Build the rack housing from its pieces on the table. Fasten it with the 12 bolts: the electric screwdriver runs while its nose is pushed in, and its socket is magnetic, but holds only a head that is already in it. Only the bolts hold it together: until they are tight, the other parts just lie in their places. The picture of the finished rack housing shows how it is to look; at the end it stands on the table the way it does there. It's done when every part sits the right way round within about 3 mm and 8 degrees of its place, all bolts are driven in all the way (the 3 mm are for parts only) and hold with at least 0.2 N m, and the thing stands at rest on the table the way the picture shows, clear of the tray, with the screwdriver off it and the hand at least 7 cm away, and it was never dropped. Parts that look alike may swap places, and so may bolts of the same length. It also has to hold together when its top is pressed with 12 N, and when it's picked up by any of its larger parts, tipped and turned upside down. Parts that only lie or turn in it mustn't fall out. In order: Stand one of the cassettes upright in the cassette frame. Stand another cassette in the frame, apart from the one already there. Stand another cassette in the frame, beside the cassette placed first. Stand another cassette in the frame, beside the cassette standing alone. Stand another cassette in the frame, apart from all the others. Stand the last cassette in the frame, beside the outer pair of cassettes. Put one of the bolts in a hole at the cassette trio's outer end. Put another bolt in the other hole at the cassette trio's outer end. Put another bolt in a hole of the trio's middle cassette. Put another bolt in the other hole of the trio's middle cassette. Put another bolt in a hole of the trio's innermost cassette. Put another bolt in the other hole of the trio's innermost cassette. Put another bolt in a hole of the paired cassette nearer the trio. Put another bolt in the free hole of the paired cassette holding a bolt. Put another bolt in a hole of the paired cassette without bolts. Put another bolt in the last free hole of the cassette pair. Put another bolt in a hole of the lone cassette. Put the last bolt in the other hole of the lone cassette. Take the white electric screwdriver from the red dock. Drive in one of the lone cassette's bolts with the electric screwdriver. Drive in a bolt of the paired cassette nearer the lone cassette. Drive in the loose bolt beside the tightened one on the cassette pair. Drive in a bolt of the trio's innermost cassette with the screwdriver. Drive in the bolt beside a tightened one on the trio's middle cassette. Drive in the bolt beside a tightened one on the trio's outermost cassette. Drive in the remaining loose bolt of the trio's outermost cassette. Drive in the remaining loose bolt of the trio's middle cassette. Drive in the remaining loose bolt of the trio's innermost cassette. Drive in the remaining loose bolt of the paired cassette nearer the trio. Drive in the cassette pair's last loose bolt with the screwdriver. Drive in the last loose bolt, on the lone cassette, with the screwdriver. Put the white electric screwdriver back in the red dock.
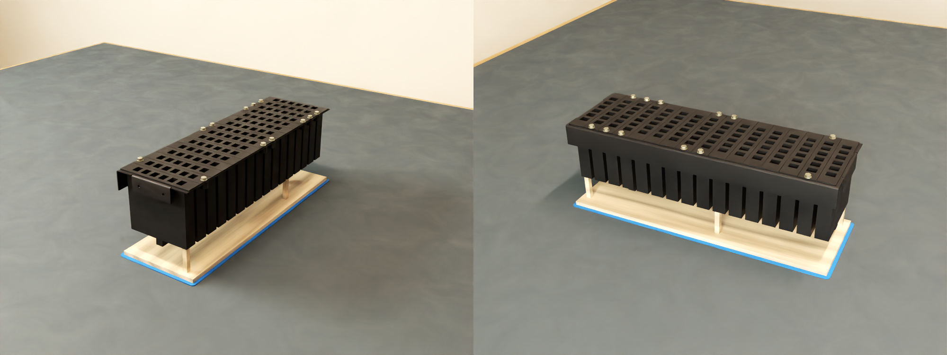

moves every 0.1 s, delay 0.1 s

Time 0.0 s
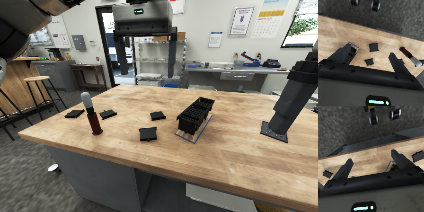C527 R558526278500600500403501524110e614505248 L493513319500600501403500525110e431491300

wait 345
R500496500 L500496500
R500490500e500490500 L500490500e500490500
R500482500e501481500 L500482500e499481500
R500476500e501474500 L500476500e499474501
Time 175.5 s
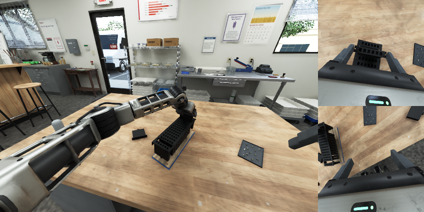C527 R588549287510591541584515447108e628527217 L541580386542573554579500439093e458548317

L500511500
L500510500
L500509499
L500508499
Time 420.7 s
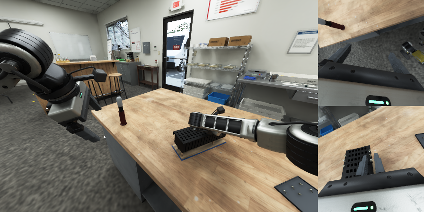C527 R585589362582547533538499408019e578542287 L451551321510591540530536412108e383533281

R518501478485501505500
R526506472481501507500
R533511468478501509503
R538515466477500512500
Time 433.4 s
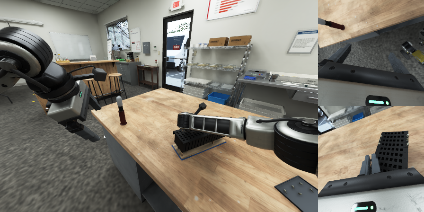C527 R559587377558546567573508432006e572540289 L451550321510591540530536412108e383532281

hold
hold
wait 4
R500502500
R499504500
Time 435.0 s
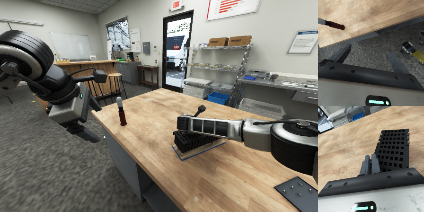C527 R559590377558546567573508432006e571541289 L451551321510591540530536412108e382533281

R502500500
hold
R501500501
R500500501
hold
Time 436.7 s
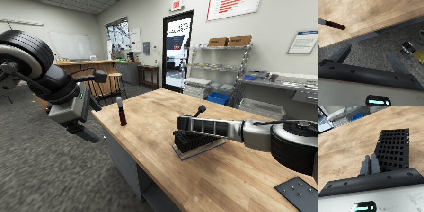C527 R559591377558546567572508431006e571542289 L451551321510591540530536412108e382533281

hold
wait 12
R500500500500500500515
R500500500500500500508
hold
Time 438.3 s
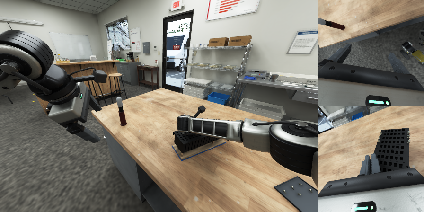C527 R559591377559546567572508431007e571542289 L451551321510591540530536412108e382533281

hold
hold
R500499500
R499498499
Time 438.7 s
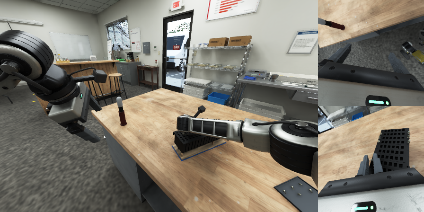C527 R559591377558546567572508431014e571542289 L451551321510591540530536412108e382533281

R499495497499500500505
R500492495497499499504
R503489492492498497500
R506489490487497495500
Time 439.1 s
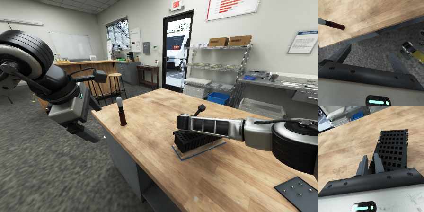C527 R559589376558547566573506432018e572540289 L451551321510591540530536412108e382533281

R510490487481495493500
R516492483476492492503e514479495
R524494479472490492500
R529496476469488492500
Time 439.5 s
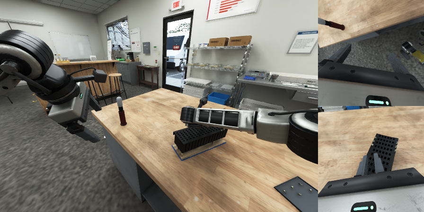C527 R563584371558557557578482440021e577533288 L451551321510591540530536412108e382533281

R534498472469486493500
R537499469470484495500
R540500468472483497500
R541501467474482498505
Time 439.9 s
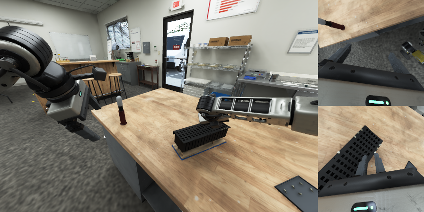C527 R577582359555573540584453471021e589525282 L451550321510591540530536412108e383532281

R542503467476482500500
R543505469478482501500
R543506469480481502500
R542507468482480503500
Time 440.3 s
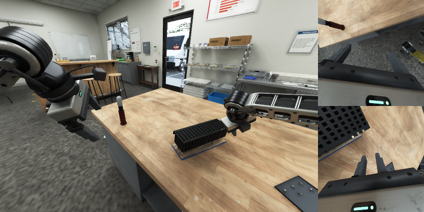C527 R594583346546585526586450512026e604523270 L451550321510591540530536412108e383532281

R540507468484479505500e529500465
R540509468485478505500
R540513469487477505503
R540516470488476506500
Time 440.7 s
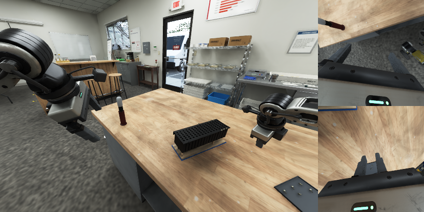C527 R612587332534592517579462548026e617524256 L451551321510591540530536412108e382533281

R538518473490475506497
R537521475492474506500
R534527476494473507500
R531531477496472507500
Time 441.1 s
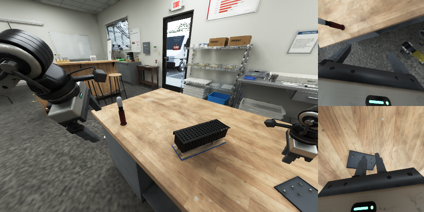C527 R628595321520597513558477578024e624529242 L451551321510591540530536412108e382533281

R525532481498474505500
R519529485500477504500
R513524490500483503500
R509519493500488502500
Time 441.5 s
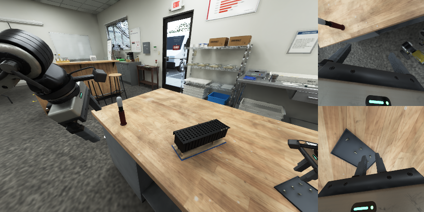C527 R638608312506599515527484595024e627535234 L451551321510591540530536412108e382533281

R503513497500493502500
R501507499
R500503500500499500500
hold
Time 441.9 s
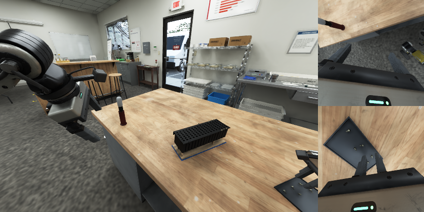C527 R641614310501599516517484597024e627538234 L451551321510591540530536412108e382533281

hold
hold
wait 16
R500500500500500500503
R500501501
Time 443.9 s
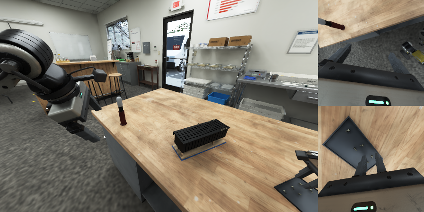C527 R641614311502599516516484597024e627538234 L451551321510591540530536412108e382533281

R500502501500500500489
R500504501
R500505501500500500493
R500506501
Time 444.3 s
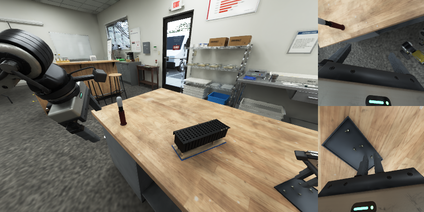C527 R641615311502599516516484597016e627538234 L451551321510591540530536412108e382533281

R500506500
R500506500
R500506501
R500505501
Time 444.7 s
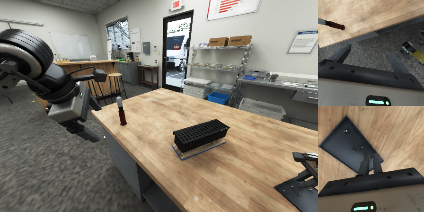C527 R641618311502599516516484597012e627539235 L451551321510591540530536412108e382533281

R500504501500500500503
hold
R500503499500500500496
R500502499500500500485
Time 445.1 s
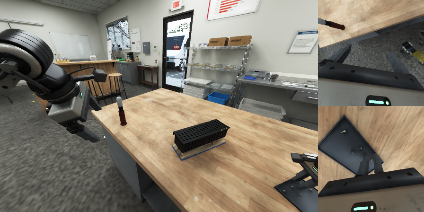C527 R641619312502599516516484597015e627540236 L451551321510591540530536412108e382533281

hold
hold
hold
hold
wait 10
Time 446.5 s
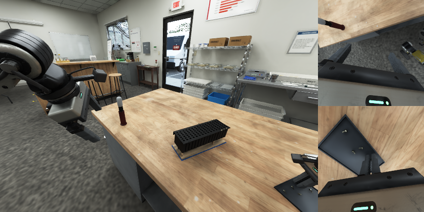C527 R641619311502599515516485597006e627540236 L451551321510591540530536412108e383533281

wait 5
R500499502
R499496502501501500500
R497489503502505499500e501492497
R495481503503509498500 Le501502501
R491473505504514498500e502489491
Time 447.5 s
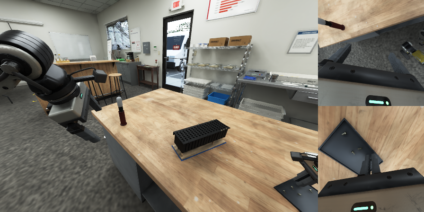C527 R640617312504598517521482596006e627539235 L451552321510591540530536412108e382533281

R486468508506520497500 Le501503502
R479462513508525496500e500484496
R474465515510529496500
R469466520512531497500
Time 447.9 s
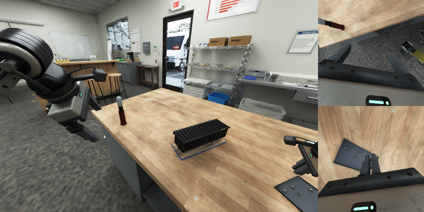C527 R633602316515596524548472583006e627534232 L451551321510591540530536412108e383533281

R464471522513531498500
R460474525515530498500
R458478526516529498500
R458482527517528499500
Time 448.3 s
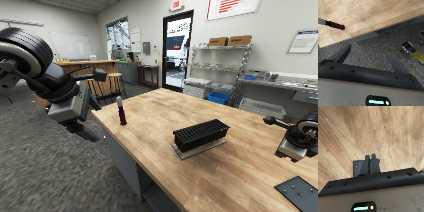C527 R618590325531589532576456548006e625529239 L451551321510591540530536412108e383533281

R457486526517527500500e480491541
R457489526519527501500
R457492526520526501500
R457496526522525501500
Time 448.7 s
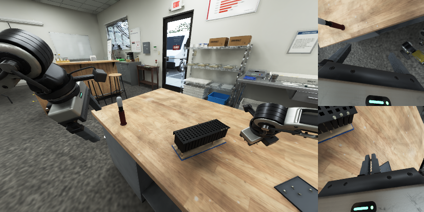C527 R600584337546580539586449503006e617526255 L451551321510591540530536412108e383533281

R457498526523525501500
R457499525525524502500
R459501524527523503500e458512536
R464503522528522503500
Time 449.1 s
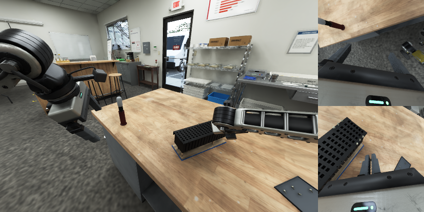C527 R582583347560566545579458456006e602529273 L451551321510591540530536412108e383533281

R470504519527521503500
R477506515524517503500e464510519
R483507510521514503500e468501515 Le499499499
R489506507516510502500e476498510
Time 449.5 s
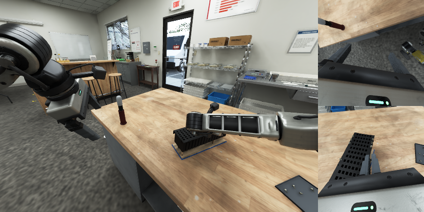C527 R570583354571551548563483424006e585532285 L451549321510591540530536412108e383531282

R494505504511506502500
R498507502505503501500
R500504502
hold
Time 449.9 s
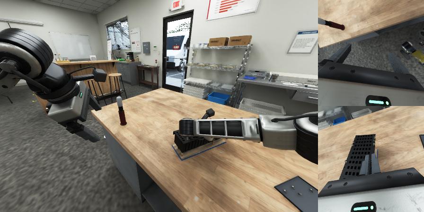C527 R568587356574546549557496418006e578535287 L451551321510591540530536412108e382533281

hold
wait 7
R500501500
R500502501
R499503501
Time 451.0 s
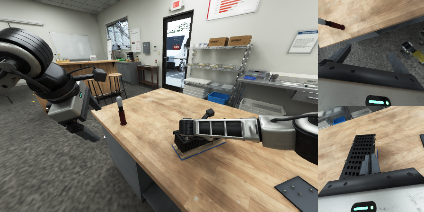C527 R568588356574546549557495418006e578536287 L451551321510591540530536412108e383533281

R499503501
R500503501
R500502500
R500502499
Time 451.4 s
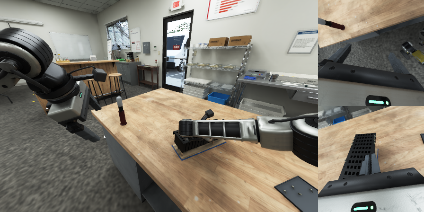C527 R568589357574546549557495418006e578537288 L451551321510591540530536412108e383533281

R499501499
hold
hold
R501501500
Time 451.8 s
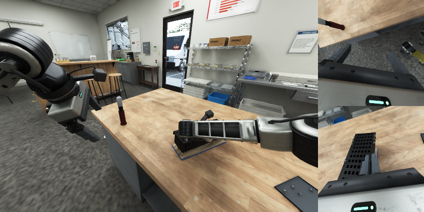C527 R567589356574546549557495418006e578537288 L451551321510591540530536412108e383533281

hold
hold
R501501501
hold
